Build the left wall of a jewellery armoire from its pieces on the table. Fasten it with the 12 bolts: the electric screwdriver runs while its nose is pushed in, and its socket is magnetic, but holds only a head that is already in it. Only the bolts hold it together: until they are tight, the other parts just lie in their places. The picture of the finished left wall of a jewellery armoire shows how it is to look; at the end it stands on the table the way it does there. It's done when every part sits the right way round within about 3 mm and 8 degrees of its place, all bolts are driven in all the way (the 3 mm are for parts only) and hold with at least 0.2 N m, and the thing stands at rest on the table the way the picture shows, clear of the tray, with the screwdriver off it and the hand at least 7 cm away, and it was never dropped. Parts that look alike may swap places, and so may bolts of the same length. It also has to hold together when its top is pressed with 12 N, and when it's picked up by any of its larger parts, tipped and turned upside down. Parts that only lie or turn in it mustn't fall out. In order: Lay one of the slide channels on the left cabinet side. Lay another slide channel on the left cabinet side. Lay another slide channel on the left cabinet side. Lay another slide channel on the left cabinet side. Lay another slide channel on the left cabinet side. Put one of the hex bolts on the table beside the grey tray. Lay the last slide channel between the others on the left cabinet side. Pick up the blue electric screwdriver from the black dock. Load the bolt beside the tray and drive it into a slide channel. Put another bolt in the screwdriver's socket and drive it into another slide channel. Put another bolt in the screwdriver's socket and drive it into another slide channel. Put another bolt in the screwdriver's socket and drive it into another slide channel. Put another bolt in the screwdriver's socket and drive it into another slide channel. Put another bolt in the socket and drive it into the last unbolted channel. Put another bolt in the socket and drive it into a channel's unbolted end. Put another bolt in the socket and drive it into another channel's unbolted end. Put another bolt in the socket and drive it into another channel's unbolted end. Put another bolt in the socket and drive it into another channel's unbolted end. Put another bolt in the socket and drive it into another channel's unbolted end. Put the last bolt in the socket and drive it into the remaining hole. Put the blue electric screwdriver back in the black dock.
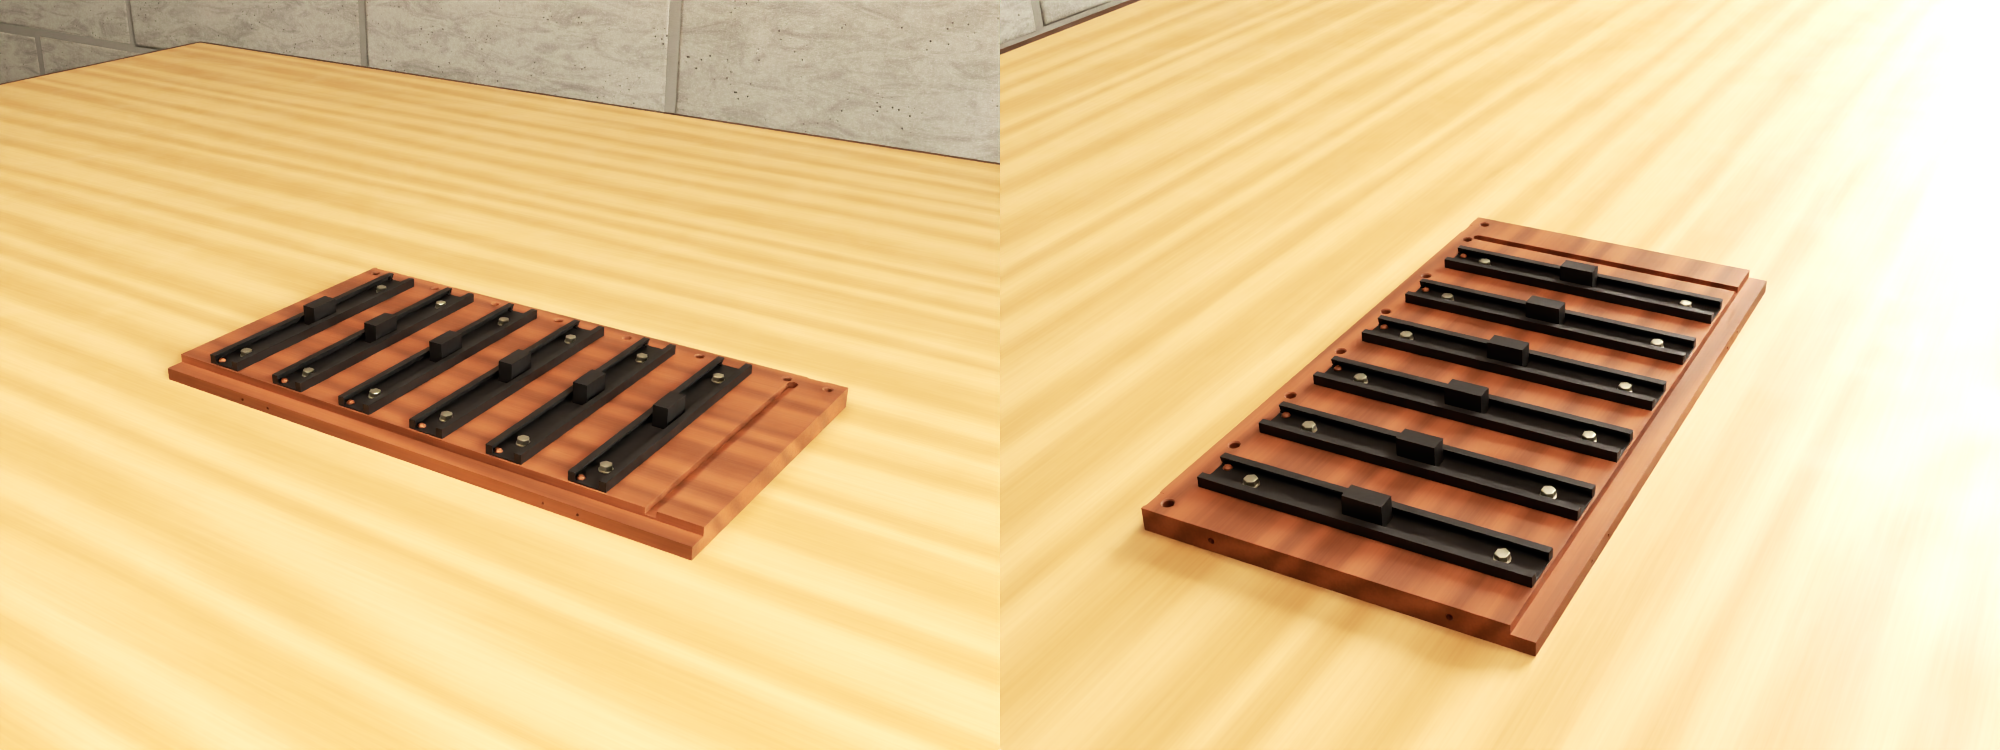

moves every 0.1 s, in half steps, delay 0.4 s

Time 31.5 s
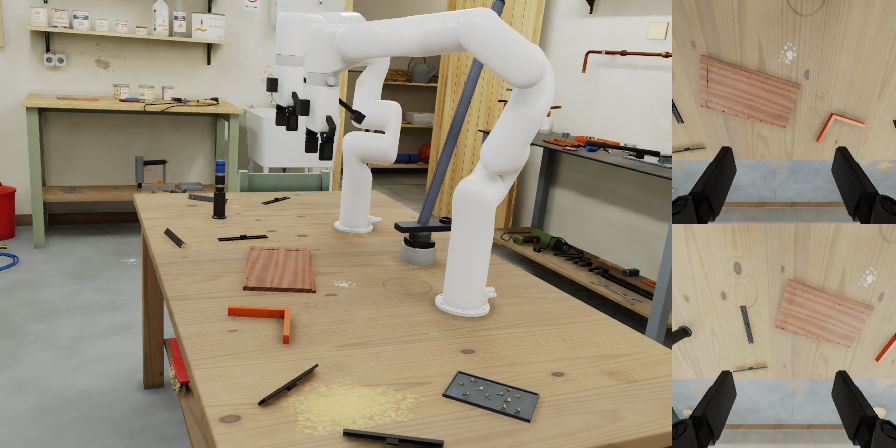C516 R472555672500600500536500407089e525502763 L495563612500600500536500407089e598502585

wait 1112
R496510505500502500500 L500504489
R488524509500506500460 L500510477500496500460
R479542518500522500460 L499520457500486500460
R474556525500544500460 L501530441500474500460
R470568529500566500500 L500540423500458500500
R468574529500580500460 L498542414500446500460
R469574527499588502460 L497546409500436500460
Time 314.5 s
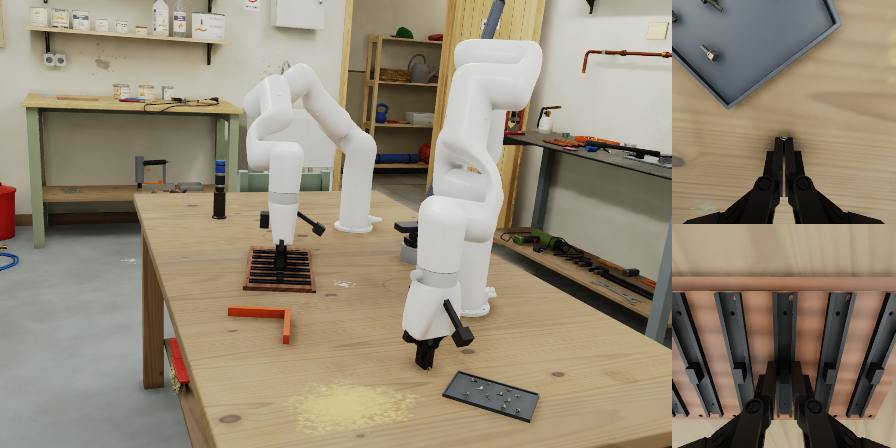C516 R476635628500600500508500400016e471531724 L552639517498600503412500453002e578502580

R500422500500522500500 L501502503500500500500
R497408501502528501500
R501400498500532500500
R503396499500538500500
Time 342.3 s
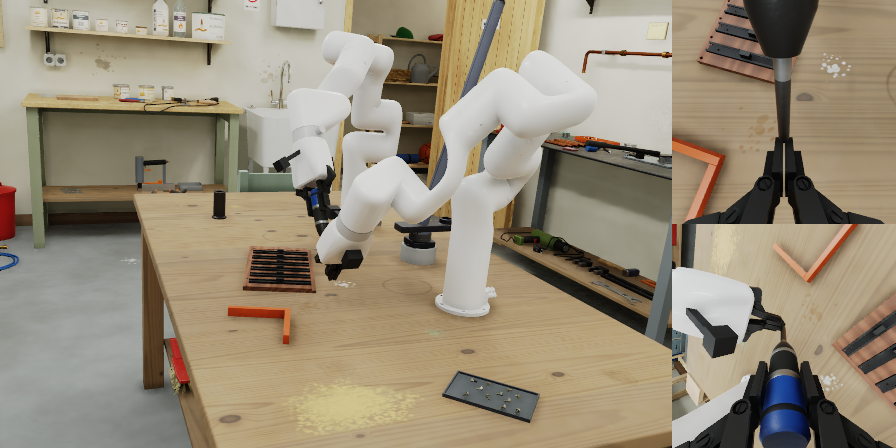C516 R498590597521582447433551553031e525506719 L508619574479580555593500536002e605510563

Re508502496
hold
hold
hold
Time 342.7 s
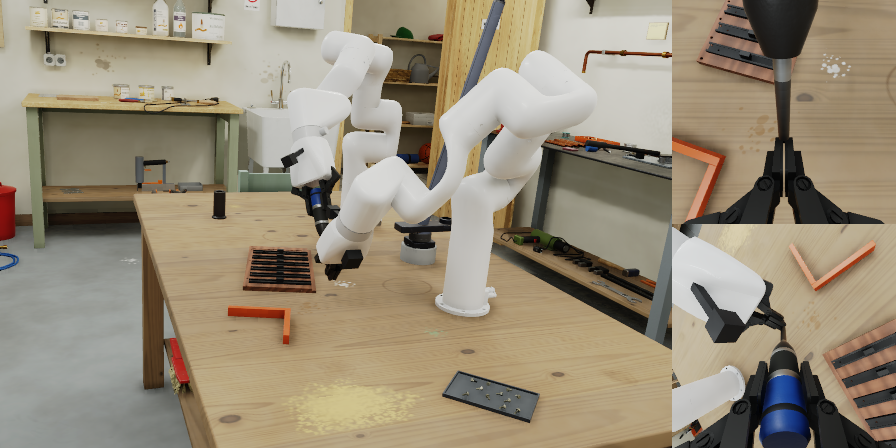C516 R498589596521582447420546540031e525506719 L508619574479580555593500536002e605510563

hold
hold
hold
hold
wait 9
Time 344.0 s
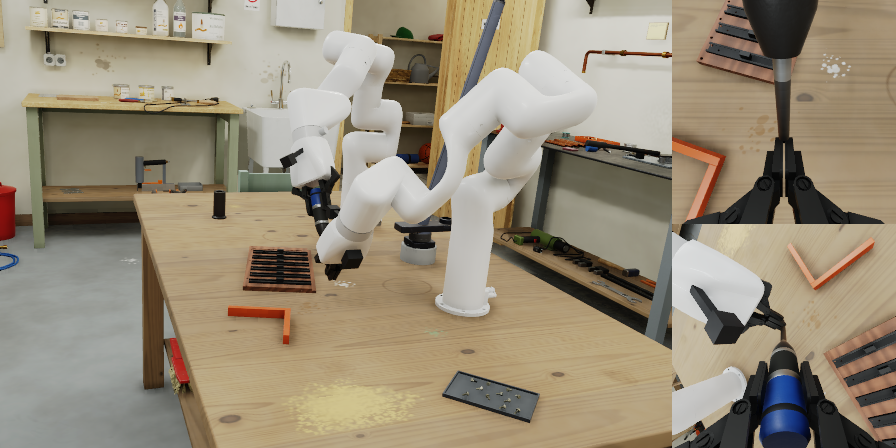C516 R498589597521582447422546542031e526506719 L508619574479580555593500536002e605510563

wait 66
L500500500500500500514
L500500500500500500509
hold
hold
L500500500
hold
R497494503 L502500494
R494484511 L509498482
R485474518503504499500 L518498464501492496494
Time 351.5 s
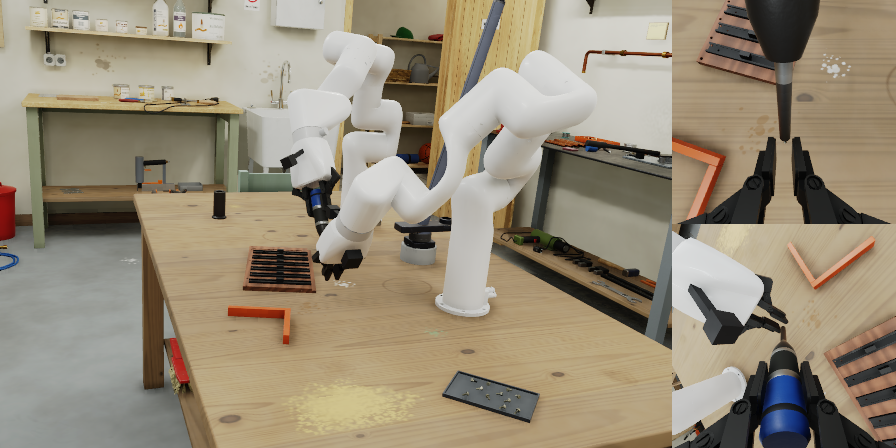C516 R498590596521583448422546542031e526507719 L508619574479580555593500536015e605510563

R465474519513512499500 L531500450502476484500
R444484518527520497500 L542502443504460472500
R422498516539530497500 L549504441506444460500
R408508513547540500500 L552508440506432453500
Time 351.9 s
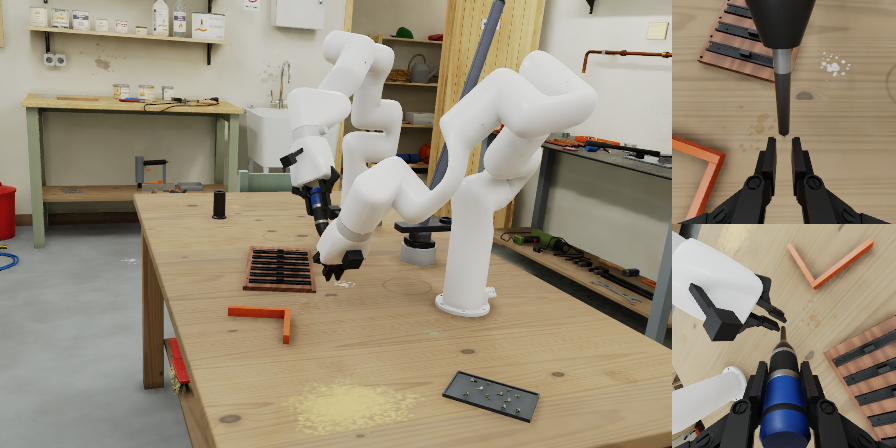C516 R498589597521583448422546542031e526506720 L508619573479581555593500536015e605510563

R404514512552546504500 L551508442505428453500
R409516509549548507500 L548506445504428455500
R418526508543544510500 L544506450505428457500
R434540506535536509500 L541506453504424459500
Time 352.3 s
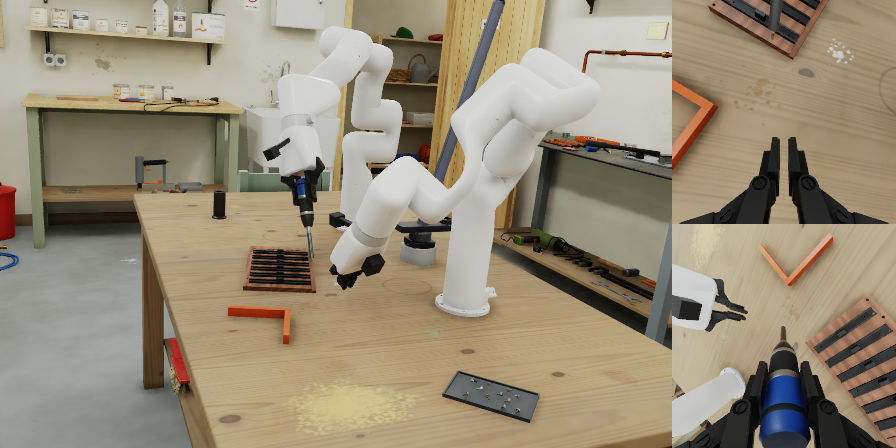C516 R487586601516590460430539560031e524507718 L516619561479583552578483560008e606508570

R465550502521520506500e495548449 L537504456502426460500
R485548499509510503500 L538504454502422460500
R499534497 L537506456502422465500
R500518500 L537508456502422465500
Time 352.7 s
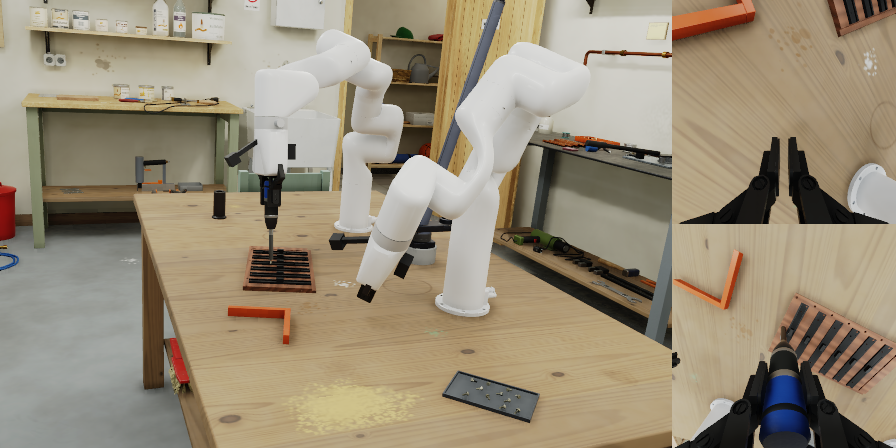C516 R468589604503600491455509589031e522518700 L527621549482588544527462588008e603504579

R502508501 L536506456500420466500
L534504455499420468500
L535506457500420472500
L534506459497420473500
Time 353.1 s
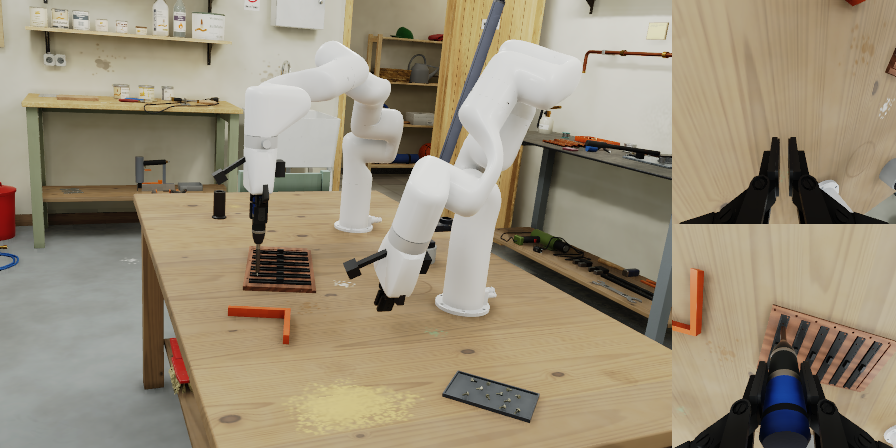C516 R463599604500600501464499593031e521525692 L535622540484592536464461585008e600503584

L537506458497420473500
L537506458496418475500
L537506456497416480500
L537506456496418482500
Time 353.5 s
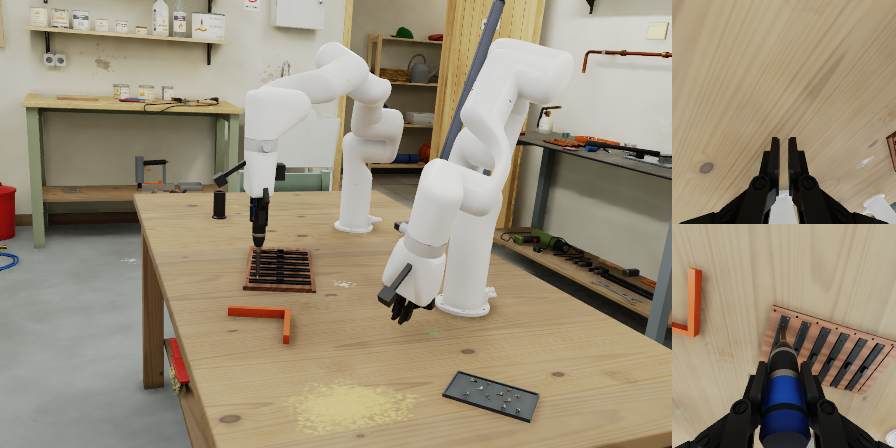C516 R463600604500600501464499593031e521525692 L542623530487595527415475547008e596502586

R500498500502500501500 L539506452494418481500
L543506448494414483500
L545506446494414487500
L551506442493414489500
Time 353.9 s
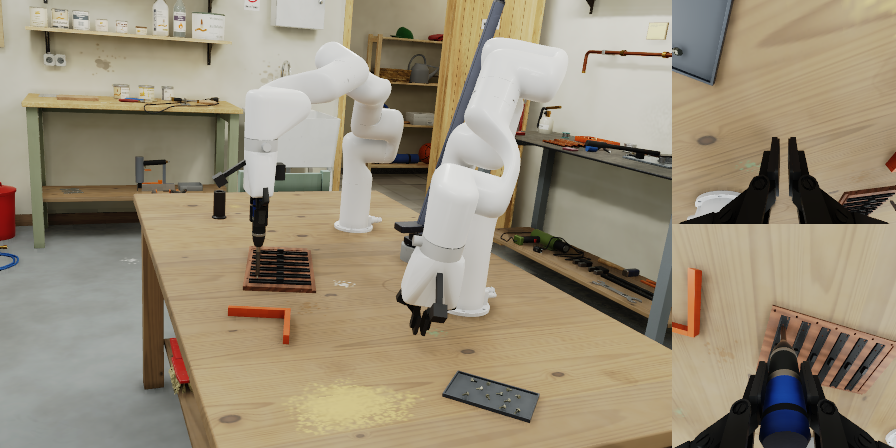C516 R463600604500600501464499593031e521525692 L549624522490598520400491497008e593501586

L554510441493418489500
L553518443493424491500
L540530455494442493500
L525536473495464496500
